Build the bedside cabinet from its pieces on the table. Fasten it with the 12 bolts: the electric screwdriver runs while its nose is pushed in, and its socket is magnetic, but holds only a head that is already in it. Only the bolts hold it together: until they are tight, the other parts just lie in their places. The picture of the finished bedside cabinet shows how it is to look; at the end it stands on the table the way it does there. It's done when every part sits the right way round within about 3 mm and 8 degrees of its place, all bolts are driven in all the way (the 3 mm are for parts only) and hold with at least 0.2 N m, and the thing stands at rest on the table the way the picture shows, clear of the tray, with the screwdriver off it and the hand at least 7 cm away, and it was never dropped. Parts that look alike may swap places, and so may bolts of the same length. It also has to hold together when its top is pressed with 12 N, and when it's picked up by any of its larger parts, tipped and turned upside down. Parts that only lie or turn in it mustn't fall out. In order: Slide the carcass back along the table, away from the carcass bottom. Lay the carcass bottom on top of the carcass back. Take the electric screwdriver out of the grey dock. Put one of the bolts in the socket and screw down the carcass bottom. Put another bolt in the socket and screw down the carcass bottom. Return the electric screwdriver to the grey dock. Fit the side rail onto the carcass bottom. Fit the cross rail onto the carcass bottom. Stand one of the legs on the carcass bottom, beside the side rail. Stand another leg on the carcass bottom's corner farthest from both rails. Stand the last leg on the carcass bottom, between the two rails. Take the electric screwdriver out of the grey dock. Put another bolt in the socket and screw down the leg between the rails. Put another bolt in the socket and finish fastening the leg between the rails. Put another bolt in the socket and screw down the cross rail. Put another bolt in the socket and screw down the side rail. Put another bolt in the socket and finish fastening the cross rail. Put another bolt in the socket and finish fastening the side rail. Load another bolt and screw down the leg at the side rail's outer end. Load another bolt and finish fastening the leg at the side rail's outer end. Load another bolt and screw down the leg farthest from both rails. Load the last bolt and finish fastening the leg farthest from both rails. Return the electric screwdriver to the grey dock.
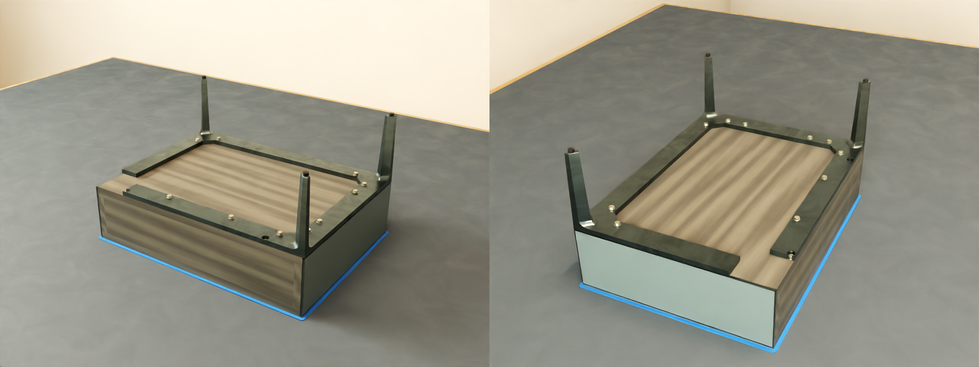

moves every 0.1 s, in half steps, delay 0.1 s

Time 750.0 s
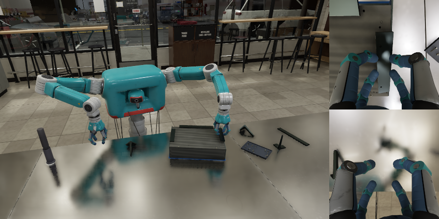C527 R406666492500600500418500557046t500471623i530500623m500530623r470500623e340592517 L578672515499600500578501563031t500521620i523500621m500477621r477500621e572603586

Li489504496m496512495r520504489
Li489504496m496512495r520504489
Li489504496m496512496r520504489
Li489504496m496512496r520504489
Li489504496m496512496r520504489
Li489504496m496512495r520504489
Li489504496m496513495r520504489
Li489504496m496513495r520504489
Li489504496m496512495r520504489
Li489504496m496512495r520504489
Li489504496m496512495r520504489
Li489504496m496512496r520504489
Li489504496m496512496r520504489
Li489504496m496512496r520504489
Li489504496m496513495r520504489
Li489504496m496513495r520504489
Li489504496m496513495r520504489
Li489504496m496513495r520504489
Li489504496m496513495r520504489
Li489504496m496513495r520504489
Li489504496m496513495r520504489
Li489504496m496513495r520504489
Li489504496m496513495r520504489
Li489504496m496513495r520504489
Li489504496m496513495r520504489
Li489504496m496513495r520504489
Li489504496m496513495r520504489
Li489504496m496513495r520504489
Li489504496m496513495r520504489
Li489504496m496513495r520504489
Li489504496m496513495r520504489
Li489504496m496513495r520504489
Li489504496m496513495r520504489
Li489504496m496513495r520504489
Li489504496m496513495r520504489
Li489504496m496513495r520504489
Li489504496m496513495r520504489
Li489504496m496513495r520504489
Li489504496m496513495r520504489
Li489504496m496513495r520503489
Li489504496m496513495r520503489
Li489504496m496513495r520503489
Li489504496m496513495r520503489
Li489504496m496513495r520503489
Li489504496m496513495r520503489
Li489504496m496513495r520503489
Li489504496m496513495r520503489
Li489504496m496513495r520503489
Li489504496m496513495r520503489
Li489504496m496513495r520503489
Li489504496m496513495r520503489
Li489504496m496513495r520503489
Li489504496m496513495r520503489
Li489504496m496513495r520503489
Li489504496m496513495r520503489
Li489504496m496513495r520503489
Li489504496m496513495r520503489
Li489504496m496513495r520503489
Li489504496m496513495r520503489
Li489504496m496513495r520503490
Li489504496m496513495r520503490
Li489504496m496513495r520503490
Li489504496m496513495r520503489
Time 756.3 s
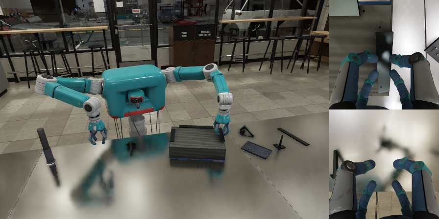C527 R406666492500600500418500557046t500471623i530500623m500530623r470500623e340592517 L578672515499600500578501563031t500521620i523500621m500477621r477500621e572603586

Li489504496m496513495r520503489
Li489504496m496513495r520503489
Li489504496m496513495r520503489
Li489504496m496513495r520503489
Li489504496m496513495r520503489
Li489504496m496513495r520503489
Li489504496m496513495r520503489
Li489504496m496513495r520503489
Li489504496m496513495r520503489
Li489504496m496513495r520503489
Li489504496m496513495r520503489
Li489504496m496513495r520503489
Li489504496m496513495r520503489
Li489504496m496513495r520503489
Li489504496m496513495r520503489
Li489504496m496513495r520503489
Li489504496m496513495r520503489
Li489504496m496513495r520503489
Li489504496m496513495r520503489
Li489504496m496513495r520503489
Li489503496m496513495r520503489
Li489503496m496513495r520503489
Li489503496m496513495r520503489
Li489503496m496513495r520503489
Li489503496m496513495r520503489
Li489503496m496513495r520503489
Li489503496m496513495r520503489
Li489503496m496513495r519503489
Li489503496m496513495r519503489
Li489503496m496513495r519503490
Li489503496m496513495r519503490
Li489503496m496513495r519503490
Li489503496m496513495r519503490
Li489503496m496513495r519503490
Li489503496m496513495r519503490
Li489503496m496513495r519503490
Li489503496m496513495r519503490
Li489503496m496513495r519503490
Li489503496m496513495r519503490
Li489503496m496513495r519503490
Li489503496m496513495r519503490
Li489503496m496513495r519503490
Li489503496m496513495r519503490
Li489503496m496513495r519503490
Li489503496m496513495r519503490
Li489503496m496513495r519503490
Li489503496m496513495r519503490
Li489503496m496513495r519503490
Li489503496m496513495r519503490
Li489503496m496513495r519503490
Li489503496m496513495r519503490
Li489503496m496513495r519503490
Li489503496m496513495r519503490
Li489503496m496513495r519503490
Li489503496m496513495r519503490
Li489503496m496513495r519503490
Li488503496m497513495r519503490
Li488503496m497513495r519503490
Li489503496m497513495r519503490
Li488503496m497513495r519503490
Li488503496m497513495r519503490
Li488503496m497513495r519503490
Li488503496m497513495r519503490
Li488503496m497513495r519503490
Li488503496m497513495r519503490
Li488503496m497513495r519503490
Li488503495m497513495r519503490
Li488503495m497513495r519503490
Li488503495m497513495r519503490
Li488503496m497513495r519503490
Li488503496m497513495r519503490
Li488503496m497513495r519503490
Li488503495m497513495r519503490
Li488503495m497513495r519503490
Li488503495m497513495r519503490
Li488503496m497513495r519503490
Li488503496m497513495r519503490
Li488503496m497513495r519503490
Li488503495m497513495r519503490
Li488503495m497513495r519503490
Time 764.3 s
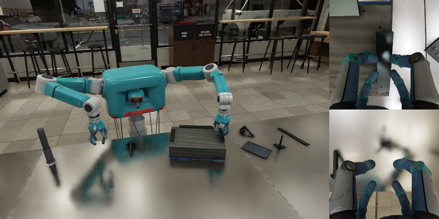C527 R406666492500600500418500557046t500471623i530500623m500530623r470500623e340592517 L578672515499600500578501563031t500521620i522500622m500477621r477500621e572603586

Li488503495m497513495r519503490
Li488503495m497513495r519503490
Li488503496m497513495r519503490
Li488503496m497513495r519503490
Li488503496m497513495r519503490
Li488503495m497513495r519503490
Li488503495m497513495r519503490
Lt500489494i488503495m497513495r519503490
Li488503495m497513495r519503490
Li488503495m497513495r519503490
Li488503495m497513495r519503490
Li488503496m497513495r519503490
Li488503496m497513495r519503490
Li488503496m497513495r519503490
Li488503495m497513495r519503490
Li488503495m497513495r519503490
Li488503495m497513495r519503490
Li488503495m497513495r519503490
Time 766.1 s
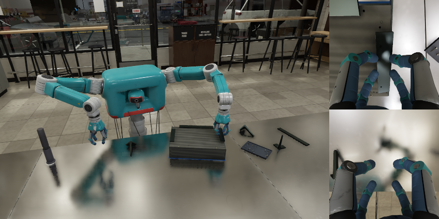C527 R406666492500600500418500557046t500471623i530500623m500530623r470500623e340592517 L578672515499600500578501563031t500521620i522500621m500477621r477500621e572603586

Li488503495m497513495r519503490
Li488503495m497513495r519503490
Li488503496m497513495r519503490
Li488503496m497513495r519503490
Li488503496m497513495r519503490
Li488503495m497513495r519503490
Li488503495m497513495r519503490
Li488503495m497513495r519503490
Li488503495m497513495r519503490
Li488503495m497514495r519503490
Li488503495m497514495r519503490
Li488503495m497513495r519503490
Li488503496m497513495r519503490
Li488503496m497513495r519503490
Li488503496m497513495r519503490
Li488503495m497513495r519503490
Li488503495m497513495r519503490
Li488503495m497513495r519503490
Li488503495m497513495r519503490
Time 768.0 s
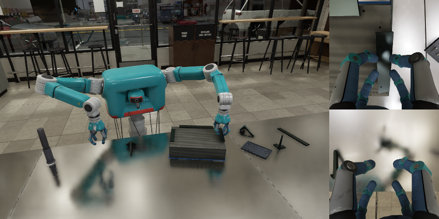C527 R406666492500600500418500557046t500471623i530500623m500530623r470500623e340592517 L578672515499600500578501563031t500521620i522500621m500477621r477500621e572603586

Li488503495m497513495r519503490
Li488503495m497513495r519503490
Li488503495m497513495r519503490
Li488503496m497513495r519503490
Li488503496m497513495r519503490
Li488503496m497513495r519503490
Li488503495m497514495r519503490
Li488503495m497514495r519503490
Li488503495m497513495r519503490
Li488503495m497514494r519503490
Li488503495m497514494r519503490
Li488503495m497514494r519503490
Li488503495m497513495r519503490
Li488503495m497513495r519503490
Li488503495m497513495r519503490
Li488503496m497513495r519503490
Li488503496m497513495r519503490
Li488503496m497513495r519503490
Li488503495m497513495r519503490
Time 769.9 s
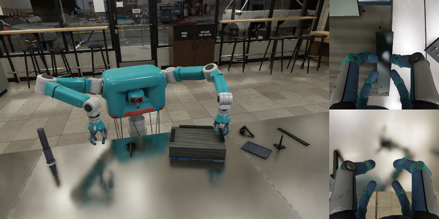C527 R406666492500600500418500557046t500471623i530500623m500530623r470500623e340592517 L578672515499600500578501563030t500521620i523500622m500477621r477500621e572603586

Li488503495m497513495r519503490
Li488503495m497513495r519503490
Li488503495m497513495r519503490
Li488503495m497513495r519503490
Li488503495m497513495r519503490
Li488503496m497513495r519503490
Li488503496m497513495r519503490
Li488503496m497513495r519503490
Li488503495m497513495r519502490
Li488503495m497513495r519502490
Li488503495m497513495r519502490
Li488503495m497513495r519503490
Li488503495m497513495r519503490
Li488503495m497513495r519502490
Li488503495m497513495r519502490
Li488503496m497513495r519502490
Li488503496m497513495r519502490
Li488503496m497513495r519502490
L499498502499500497500i488503495m497513495r519502490
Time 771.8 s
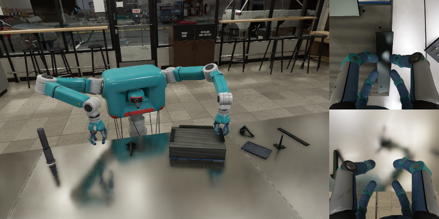C527 R406666492500600500418500557046t500471623i530500623m500530623r470500623e340592517 L578672515499600500578501563030t500521620i523500622m500477621r477500621e572603586

L499498502500500496500i488503495m497513495r519502490
R499498502 L497500501499500493500i488503495m497513495r519502490
L496502500498500487500i488503495m497513495r519502490
L497502501497500485500i488503495m497513495r519502490
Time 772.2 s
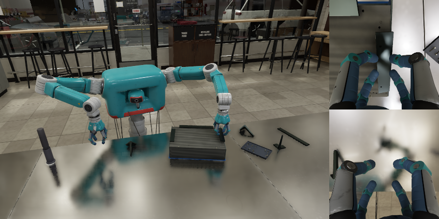C527 R406666492500600500418500557046t500471623i530500623m500530623r470500623e340592517 L577673515503600500578498563030t500521620i522500621m500477621r477500621e572602586

L498502504498498486500i488503495m497513495r519502490
L496502503498498486500i488503495m497513495r519502490
L496502500498500486500i488503496m497513495r519502490
L497502501498500490500i488503496m497513495r519502490
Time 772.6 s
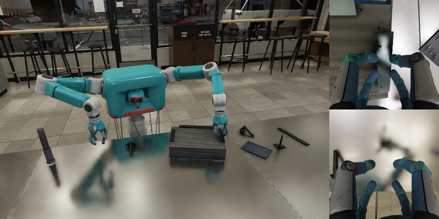C527 R406666492500600500418500557046t500471623i530500623m500530623r470500623e340592517 L577674515515599498577490563030t500521620i522500621m500477621r477500621e571600586

L499500502499498493500i488503496m497513495r519502490
Li488503495m497513495r519502490
Li488503495m497513495r519502490
Li488503495m497513495r519502490
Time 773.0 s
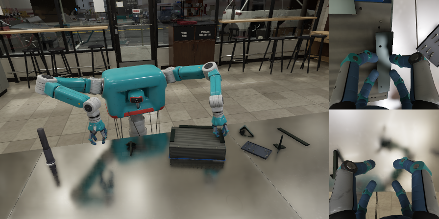C527 R406666492500600500418500557046t500471623i530500623m500530623r470500623e340592517 L577674515519598498576486564030t500521620i522500621m500477621r477500621e571600586

Li488503495m497513495r519502490
Li488503495m497513495r519502490
Li488503495m497513495r519502490
Li488503495m497513495r519502490
Li488503496m497513495r519502490
Li488503496m497513495r519502490
Li488503496m497513495r519502490
Li488503495m497513495r519502490
Li488503495m497513495r519502490
Li488503495m497513495r519502490
Li488503495m497513495r519502490
Li488503495m497513495r519502490
Li488503495m497513495r519502490
Li488503495m497513495r519502490
